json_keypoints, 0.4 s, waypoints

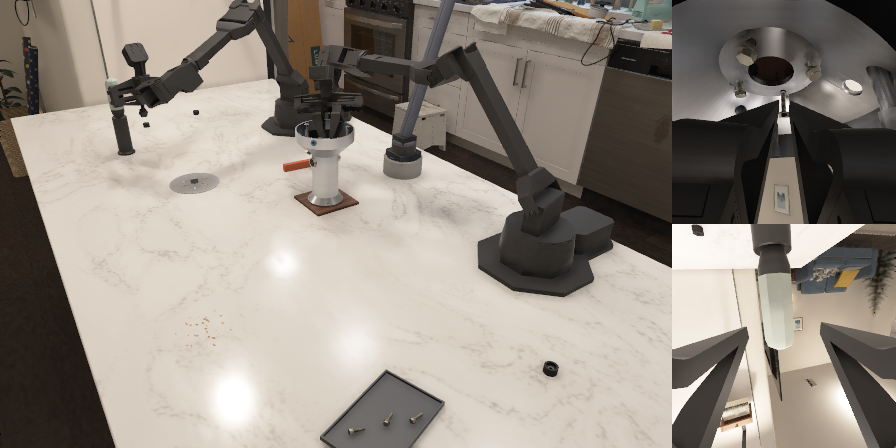R 566 -470 184, 27 -94 -21, 96 27 1, 58. L 265 55 153, 39 53 -75, -74 67 9, 8. Camera 831 974 565, -47 -73 -49, -84 54 0
{"right": {"points": [533.8, -357.5, 208.8, 529.0, -480.9, 183.1, 603.7, -459.5, 184.1]}, "left": {"points": [218.2, -7.8, 243.7, 255.0, 64.8, 154.4, 275.6, 46.1, 152.0]}}

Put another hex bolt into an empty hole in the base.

{"right": {"points": [533.6, -357.5, 208.9, 528.9, -480.9, 183.1, 603.6, -459.4, 184.1]}, "left": {"points": [218.2, -8.4, 240.3, 256.2, 63.2, 151.0, 273.6, 47.3, 148.8]}}
